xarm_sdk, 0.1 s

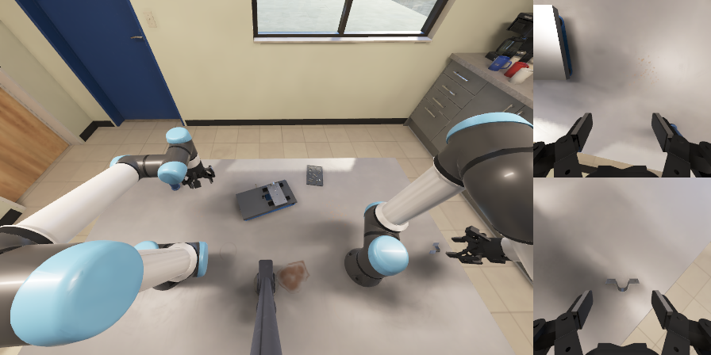R 115 -787 848, 30 28 -91, 69 -73 0, 79. L 399 299 930, -1 1 -100, -33 94 1, 80. Camera -86 -1 1616, 60 -1 -80, -1 -100 0
right.set_servo_cartesian([115.5, -786.9, 847.5, 179.9, -24.6, 43.4])
right.set_gripper_position(789)
left.set_servo_cartesian([398.6, 298.8, 930.5, 179.5, -0.4, -160.8])
left.set_gripper_position(794)

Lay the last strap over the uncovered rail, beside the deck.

right.set_servo_cartesian([117.5, -786.0, 841.5, 179.9, -24.6, 43.4])
left.set_servo_cartesian([398.6, 298.7, 930.5, 179.3, -0.3, -160.8])
